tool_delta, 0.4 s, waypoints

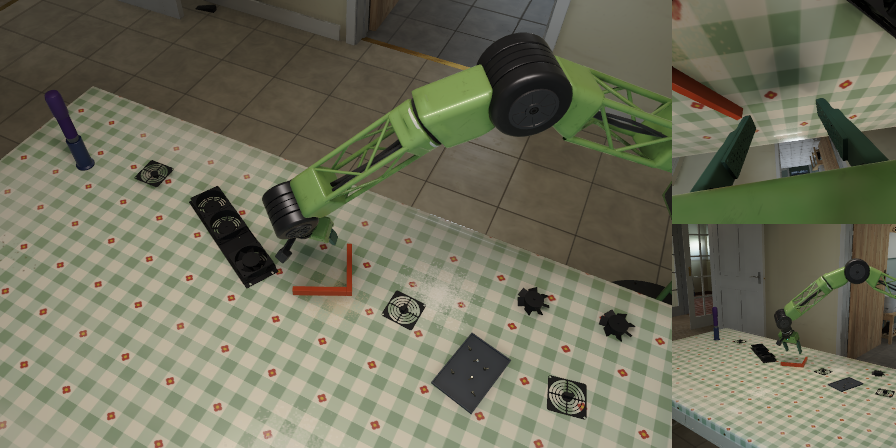R -46 1035 798, 16 88 44, -94 1 33, 81. Base. Camera 1084, 0 78 63, 100 0 0

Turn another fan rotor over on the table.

R500500500500500500500 B420534492
